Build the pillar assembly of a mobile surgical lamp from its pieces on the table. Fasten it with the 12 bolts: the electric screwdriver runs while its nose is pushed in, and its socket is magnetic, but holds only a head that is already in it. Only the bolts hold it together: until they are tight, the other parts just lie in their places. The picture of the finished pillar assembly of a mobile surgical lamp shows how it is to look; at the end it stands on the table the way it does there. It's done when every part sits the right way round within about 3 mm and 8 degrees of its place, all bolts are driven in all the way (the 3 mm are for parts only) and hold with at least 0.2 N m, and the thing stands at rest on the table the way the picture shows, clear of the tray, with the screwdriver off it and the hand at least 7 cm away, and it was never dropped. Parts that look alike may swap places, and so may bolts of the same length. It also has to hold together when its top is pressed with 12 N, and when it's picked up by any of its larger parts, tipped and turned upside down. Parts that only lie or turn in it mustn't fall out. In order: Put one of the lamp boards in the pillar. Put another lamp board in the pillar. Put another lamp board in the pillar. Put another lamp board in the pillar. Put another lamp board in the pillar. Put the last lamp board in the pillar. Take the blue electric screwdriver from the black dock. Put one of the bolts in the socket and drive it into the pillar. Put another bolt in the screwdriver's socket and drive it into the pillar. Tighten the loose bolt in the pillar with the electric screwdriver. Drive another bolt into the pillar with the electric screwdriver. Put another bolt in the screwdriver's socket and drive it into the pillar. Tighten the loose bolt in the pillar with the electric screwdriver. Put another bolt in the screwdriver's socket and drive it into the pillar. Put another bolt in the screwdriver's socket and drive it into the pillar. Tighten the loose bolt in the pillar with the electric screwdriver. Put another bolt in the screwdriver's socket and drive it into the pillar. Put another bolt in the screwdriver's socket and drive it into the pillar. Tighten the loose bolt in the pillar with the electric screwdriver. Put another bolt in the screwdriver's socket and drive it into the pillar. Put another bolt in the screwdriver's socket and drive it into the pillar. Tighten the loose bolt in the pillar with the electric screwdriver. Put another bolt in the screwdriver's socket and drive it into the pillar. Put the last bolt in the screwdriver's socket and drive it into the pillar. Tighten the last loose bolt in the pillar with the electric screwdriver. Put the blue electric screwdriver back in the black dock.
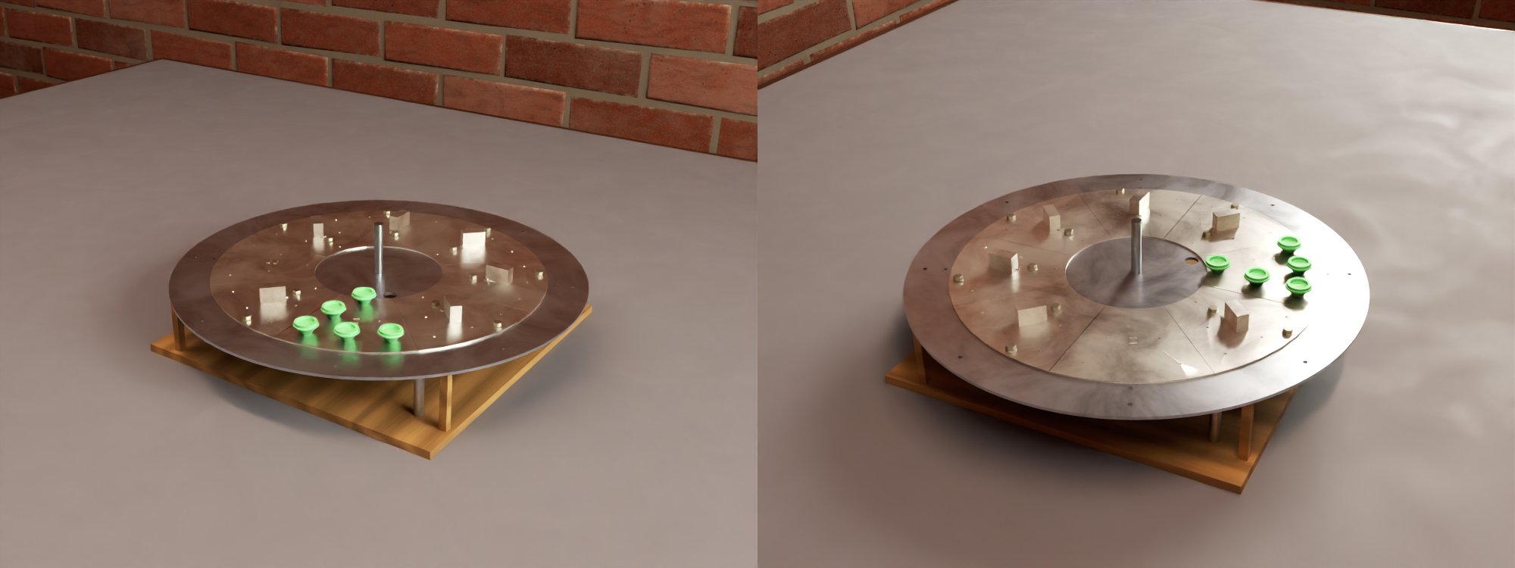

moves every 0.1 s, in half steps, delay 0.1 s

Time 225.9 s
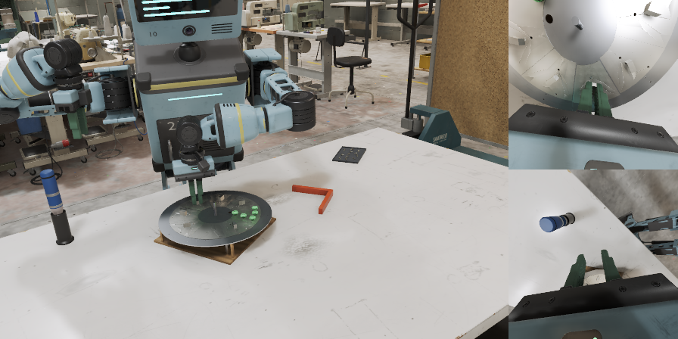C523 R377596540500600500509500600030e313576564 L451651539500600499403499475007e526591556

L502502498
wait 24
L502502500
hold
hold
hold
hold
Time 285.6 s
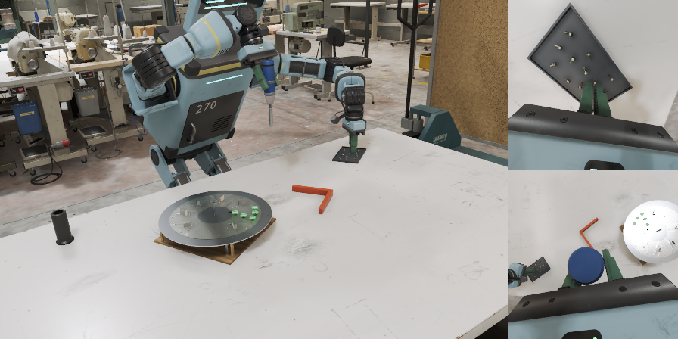C523 R509580582533587463425500433034e428556564 L586663654500600499480501598005e581599731

hold
hold
L500500500500500500495
hold
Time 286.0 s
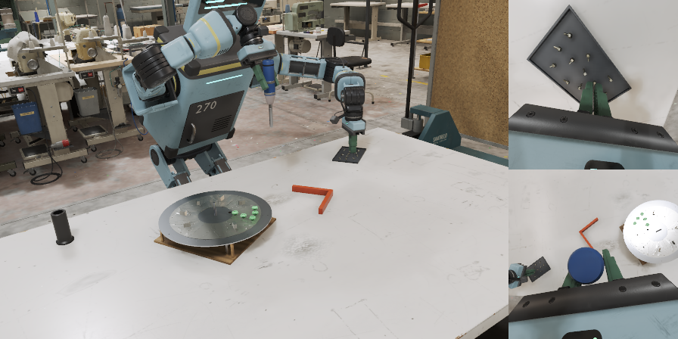C523 R509580582533587463425500433034e428556564 L586663654500600499480501598005e581599731

hold
hold
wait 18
L500496500
L500488500
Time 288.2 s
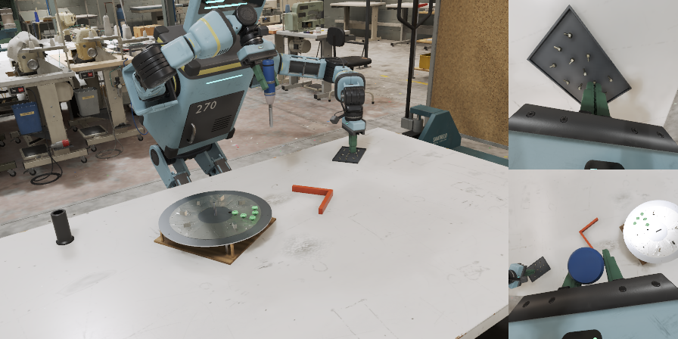C523 R509580582533587463425500433034e428556564 L586663654500600499480501598002e581599731

L500474500
L498458498
L492446493497498505500
L475448479490492512500
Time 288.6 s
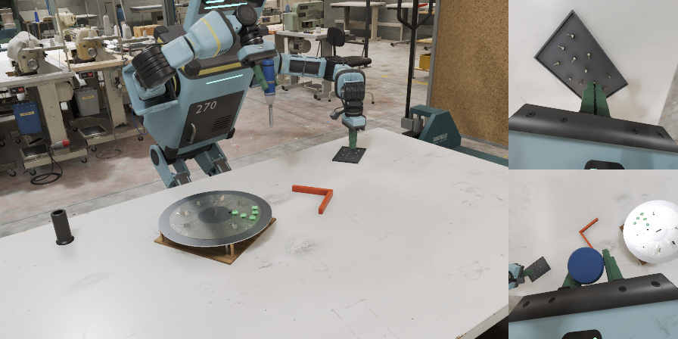C523 R509580582533587463425500433034e428556564 L586658654501600499480501598002e581597731

R503498503 L456458460482488522500
R508498508 L436468440473484535500
R518498517 L423476429467478544500
R535498531 L418478426466476550500e497522497
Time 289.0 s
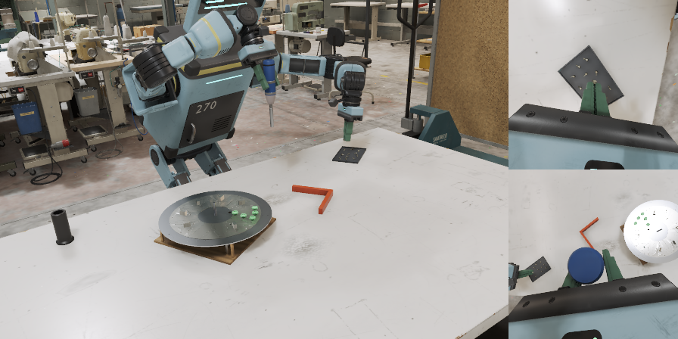C523 R510580583533587463426500433034e429556565 L577648646485598486471509595002e581596730

R550498542 L416472424465478555500
R562500548 L420464425466480559500
R565502551 L423456427469480562500
R555506547 L423450427469480564500
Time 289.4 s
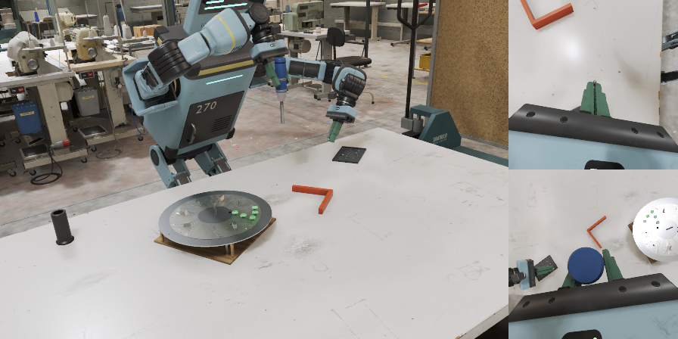C523 R520580591533587463425500433034e440554570 L559642629453578459450516585002e580603729

R546510541 L425446430471484564500
R543516536 L436448440474488557500
R540518532 L448456452481490545500e485540479
R535516529 L456470460488494531500
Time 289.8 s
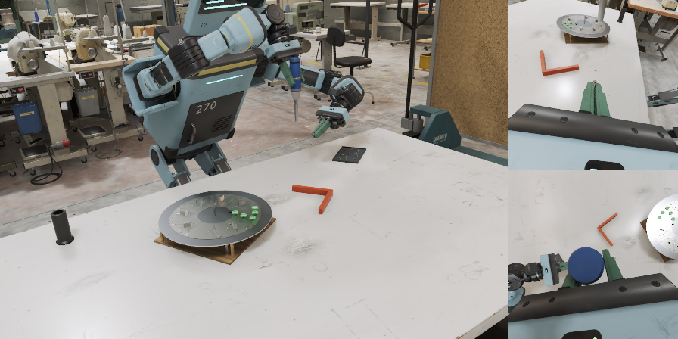C523 R531582600533587463425500433034e452554578 L543630615432541439436506576002e577614725

R527514523 L467480470493498516500
R519510514 L477490480495500507500
R512504508 L487494488
hold
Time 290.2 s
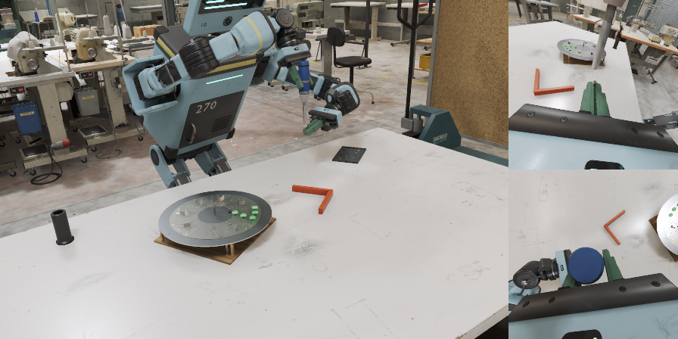C523 R537586605533587463425500433034e458555582 L536625608428526436433500575002e575618721

hold
hold
hold
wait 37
R497504503
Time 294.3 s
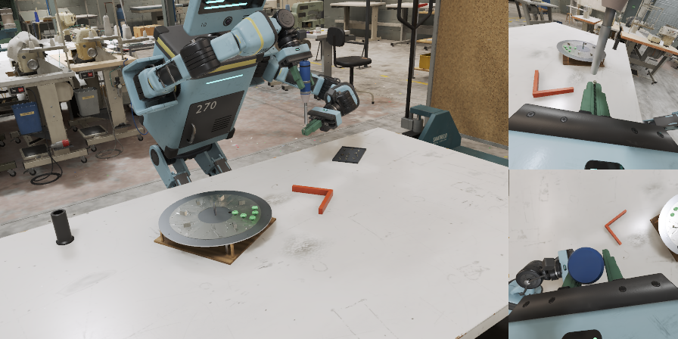C523 R538586606533587463426500433034e458555582 L535625608428526436433500575002e575618720

R493512504
R492514502
R494514501
R498512502
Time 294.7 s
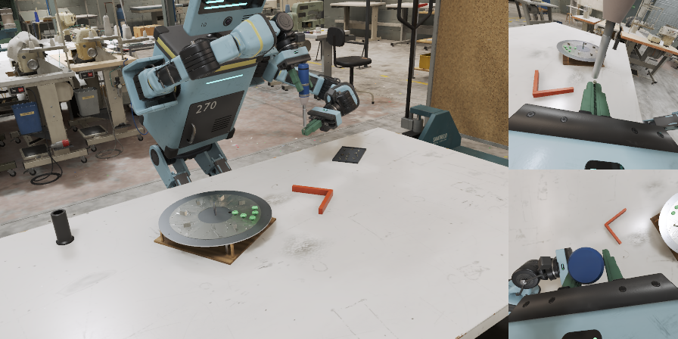C523 R537589606534587463425500433034e458556581 L535625608428526436433500575002e575618720

R500508500
R500504500
hold
hold
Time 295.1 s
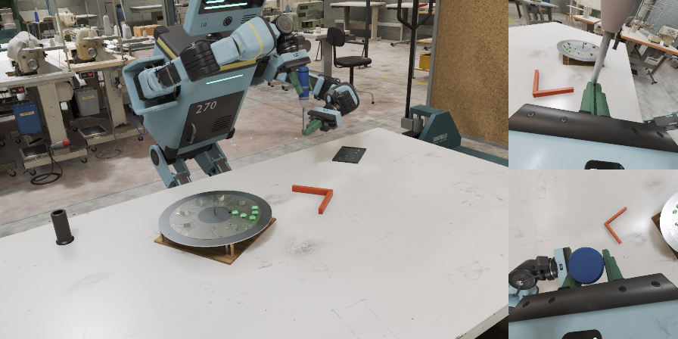C523 R537590606533587463425500433034e458557581 L535625608428526436433500575002e575618720

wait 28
R499500504
R495500507
R495502505
R498502500
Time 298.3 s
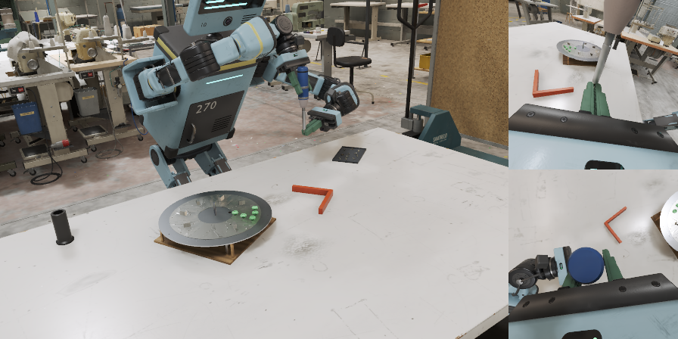C523 R536591607534586462425500433034e458557581 L535625608428526436433500575002e575618720

R500500498
R502498498
R502498502
R503498503
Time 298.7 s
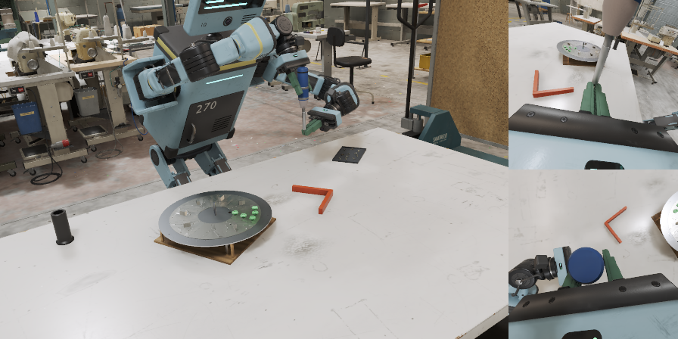C523 R536591606533587463426500433034e458557581 L535625608428526436433500575002e575618720

R501498506
R499498504
R497498503
R496498501
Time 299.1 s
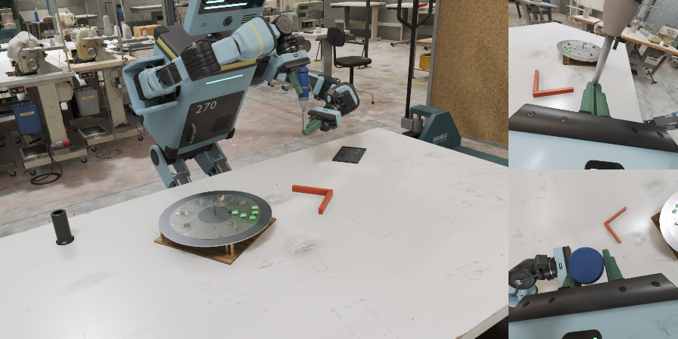C523 R537591607533586462425499433034e458557581 L535625608428526436433500575002e575618720

hold
R498498498
R500498500
R502498502
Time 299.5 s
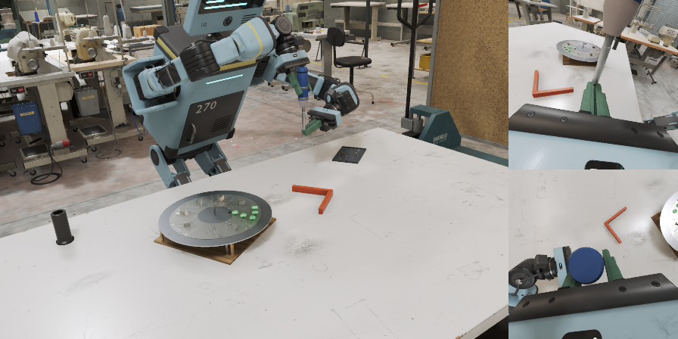C523 R536591607534586463426500433034e458557581 L535625608428526436433500575002e575618720

hold
R500498502
hold
hold
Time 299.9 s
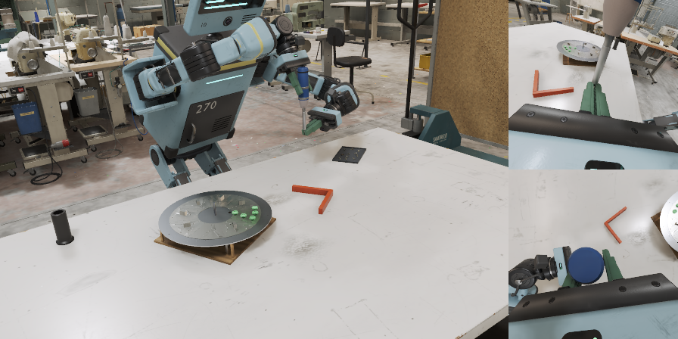C523 R537591607533586462425500433034e458557581 L535625608428526436433500575002e575618720

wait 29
R500502502
R498506502 L498498500
R498510502
R500512500 L498494498
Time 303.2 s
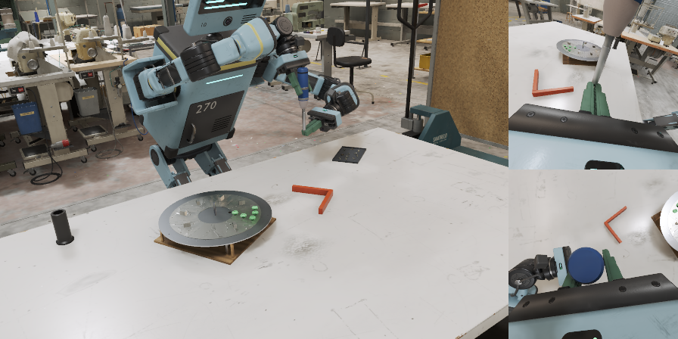C523 R536592607533586462425500433034e458557581 L535626608428526436433500575002e575618720

R500512500 L498494498497500503500
L498494498493500508500
L498492498488500513500
L498492498483500516500
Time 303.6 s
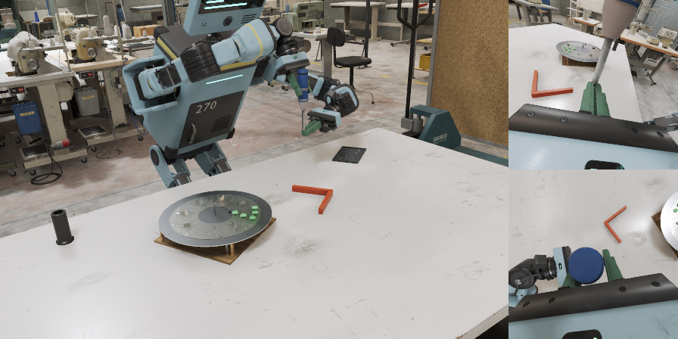C523 R536592607533586462426500433034e458558581 L535626608427523435433500575002e575619720

L498494498482498518500
L497494497484498520500
L497494497485500518500
L498494498490500512500
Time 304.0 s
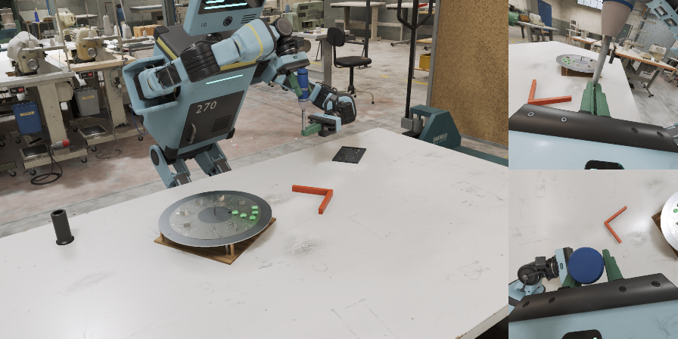C523 R536592607534586462426500433034e458558581 L535625607426506433433500574002e571627721

R500506500 L498496500493500508500
R500500500
R500498500
R500498500
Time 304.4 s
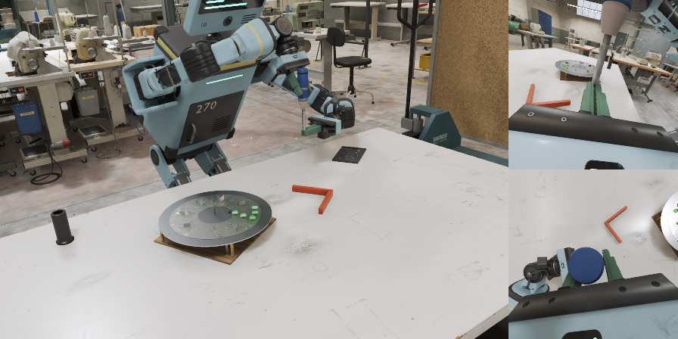C523 R536592607534586463426500433034e458558581 L535625607426500433433500574002e568631721

hold
hold
hold
hold
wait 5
